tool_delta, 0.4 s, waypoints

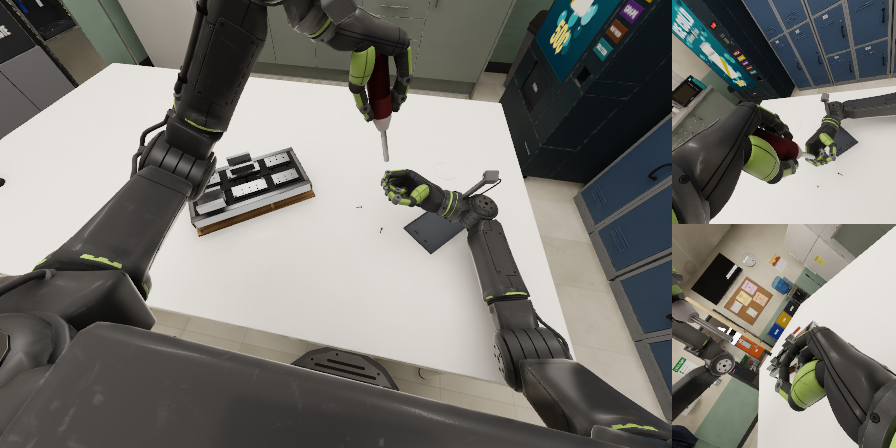R 101 416 367, -92 -12 -38, -38 -5 92, 0, tips 18 41 106, 19 53 107, 7 45 63, -10 43 56, -22 42 51. L 72 220 369, 21 98 -1, -87 18 -46, 26, tips 15 -22 124, 23 -62 125, 6 -64 125, -10 -43 57, -22 -42 51. Base. Head 12 56. Camera 558, 0 83 56, 100 0 0

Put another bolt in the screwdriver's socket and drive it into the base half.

R503501508500507505501t500502499i500496498m500499501r500500500l501499501 L502497499500500500485t501483496i499509497m500509497r500500499l501501501 B500500500
